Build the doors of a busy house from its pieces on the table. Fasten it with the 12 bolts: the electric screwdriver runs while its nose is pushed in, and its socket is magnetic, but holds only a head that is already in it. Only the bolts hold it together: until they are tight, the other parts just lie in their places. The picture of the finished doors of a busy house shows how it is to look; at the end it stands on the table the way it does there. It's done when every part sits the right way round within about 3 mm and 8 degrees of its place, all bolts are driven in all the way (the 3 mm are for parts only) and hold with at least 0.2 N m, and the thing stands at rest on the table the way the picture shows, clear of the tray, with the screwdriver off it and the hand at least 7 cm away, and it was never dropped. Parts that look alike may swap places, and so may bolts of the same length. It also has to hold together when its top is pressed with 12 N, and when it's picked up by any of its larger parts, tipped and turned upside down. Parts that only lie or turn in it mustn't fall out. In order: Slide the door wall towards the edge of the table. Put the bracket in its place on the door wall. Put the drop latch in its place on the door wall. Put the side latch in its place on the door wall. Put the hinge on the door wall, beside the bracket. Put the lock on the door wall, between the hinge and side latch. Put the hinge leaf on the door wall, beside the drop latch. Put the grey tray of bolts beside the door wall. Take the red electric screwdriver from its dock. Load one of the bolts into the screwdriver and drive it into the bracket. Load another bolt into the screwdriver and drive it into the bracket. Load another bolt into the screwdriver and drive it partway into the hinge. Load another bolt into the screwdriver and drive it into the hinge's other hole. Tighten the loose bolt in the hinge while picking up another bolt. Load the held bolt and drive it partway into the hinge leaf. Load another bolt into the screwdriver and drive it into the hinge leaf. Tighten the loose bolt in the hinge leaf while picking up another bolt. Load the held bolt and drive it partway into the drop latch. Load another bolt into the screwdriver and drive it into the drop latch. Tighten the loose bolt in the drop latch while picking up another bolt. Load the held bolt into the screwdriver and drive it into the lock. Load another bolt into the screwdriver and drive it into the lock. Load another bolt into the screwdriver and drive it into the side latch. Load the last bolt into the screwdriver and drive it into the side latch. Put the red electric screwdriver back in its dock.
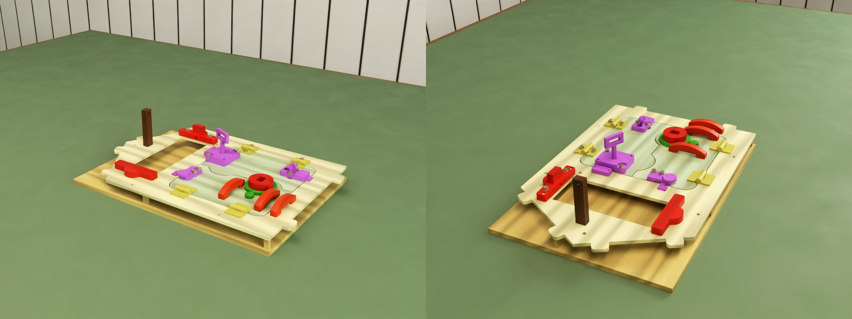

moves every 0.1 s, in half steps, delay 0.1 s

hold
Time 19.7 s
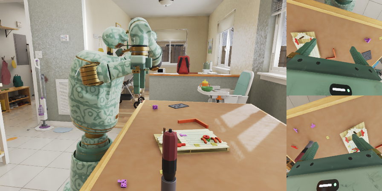C512 R497535428500600501516499599110e514509493 L505529529500600501515500599110e515474600

R498498501 L498500501
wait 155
R497496499 L497494499
R497484499 L497484499e493484500
R496470501 L496470501e485468503
R496456501499500498500 L494456502499500498500e481452503
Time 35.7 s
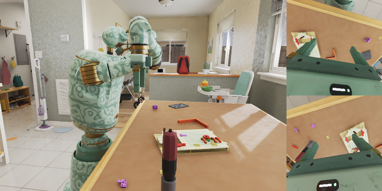C512 R497532428500600501516499599110e513508493 L505527529500600501516499599110e515472600

R497446502 L496446501e478442503
R498438501 L500438500e475434502
R498434501 L498432501e475428502
R497430499 L498430501e477422501
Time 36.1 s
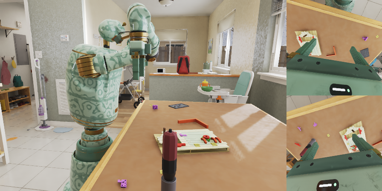C512 R497519428500600501516499599110e508494494 L504513529501600499516500599110e508458601

R500430500 L500430500e477418498
R500436500 L501434502e479416495
R502444499 L503440501e483416492
R502454499 L501450502e488422489
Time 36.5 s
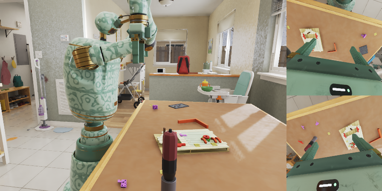C512 R497507428500600501516499599110e505484494 L504502529503600498516502599110e505450602

R501466502 L500462500506500508500e492432488
R501480502 L500476500e498448489
R503492501500500500500 L503490501e502466492
hold
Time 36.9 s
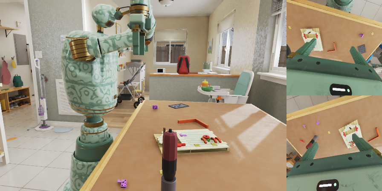C512 R497501428500600501516499599110e503477494 L505495529501600500515500599110e503441601

L500500500
hold
hold
hold
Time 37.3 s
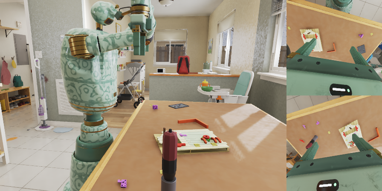C512 R498501428500600501516499599110e502477494 L505495529500600500515500599110e503439601

R497498499 L498498501
L504502502500504500500
L513510506498512501500
L526520509495522503500
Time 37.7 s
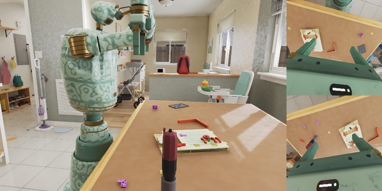C512 R497501428500600501516499599110e502477494 L506496529500600500519500598110e504440601

L539532515492530503500
L549544520491538501500
L558556526491544501500e553584539
L564572531490548499500
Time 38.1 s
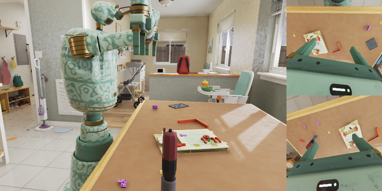C512 R498501428500600501516499599110e502477494 L514503532497600495540506591110e510448606

L568586541489550498500
L568600551489550495500e533622560
L566610562493550493500
L560620571497548492500e508628562
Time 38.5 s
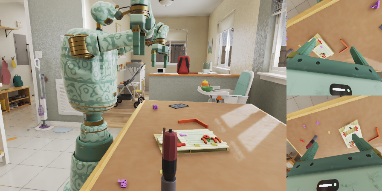C512 R497501428500600501516499599110e502477494 L528523541496599489570511571110e520471617

L548620576499546491500
L534624583503544491500e481616561
L525622587507540493500
L519610586510536493500e465590552
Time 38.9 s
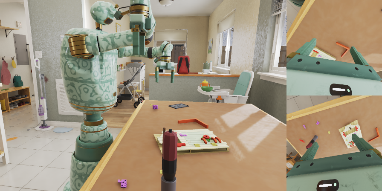C512 R497501428500600501516499599110e502477494 L539551559497600491591506541110e518501633

L509594581510530493500
L497578572511526495500e465558541
L494560559509520496500
L496542541508514497500
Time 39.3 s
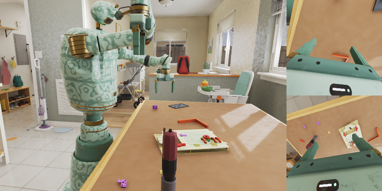C512 R497501428500600501516499599110e502477494 L539568574499600498597501522110e510514642

L498522523504508499500
hold
hold
hold
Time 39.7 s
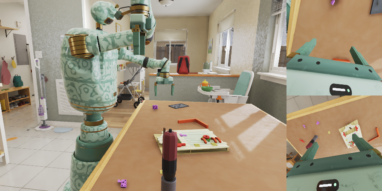C512 R498501428500600501516499599110e502477494 L539571577500600500598500519110e509515643

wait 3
R493500497499498503500
R487504492497496507500
R478508486495494511500
R469510480493492514500
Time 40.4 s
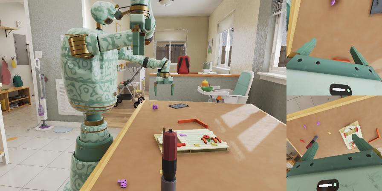C512 R496502427497600499514501599110e503478494 L539571577500600500598500519110e509515643

R459510472492490520500e507536481
R449510467489488527500
R441510462488484532500
R432506459487480538500
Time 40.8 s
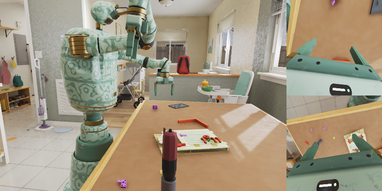C512 R489504422485599493507508599110e504484490 L539571577500600500598500519110e509515643

R425498456487478545500e500568468
R419488455487478552500
R417478455488476561500
R417464455490474567500e484590462
